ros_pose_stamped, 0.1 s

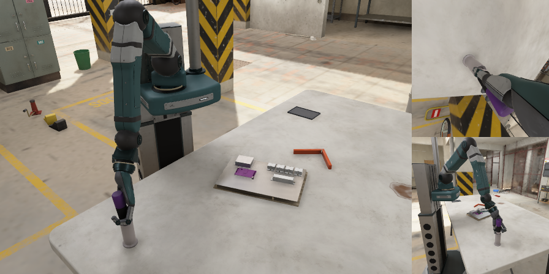R 474 -378 141, 22 -87 -44, 55 48 -68, 0, tips 73 89 82, 23 80 104, 5 70 103. Base. Camera 1313 -434 815, -80 37 -48, 44 90 -4
pose: {position: {x: 0.4740, y: -0.3782, z: 0.1414}, orientation: {x: 0.193, y: 0.826, z: -0.470, w: 0.244}}
gripper: {position: 0.0000}
thumb: {thumb_x: 0.0725, thumb_y: 0.0893, thumb_z: 0.0817}
index: {index_x: 0.0233, index_y: 0.0800, index_z: 0.1044}
middle: {middle_x: 0.0049, middle_y: 0.0697, middle_z: 0.1026}
base: {forward: 0.0000, left: 0.0000, turn_left: 0.000}

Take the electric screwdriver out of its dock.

pose: {position: {x: 0.4792, y: -0.3722, z: 0.1388}, orientation: {x: 0.204, y: 0.833, z: -0.457, w: 0.236}}
thumb: {thumb_x: 0.0638, thumb_y: 0.0959, thumb_z: 0.0797}
index: {index_x: 0.0237, index_y: 0.0794, index_z: 0.1044}
middle: {middle_x: 0.0049, middle_y: 0.0597, middle_z: 0.0926}
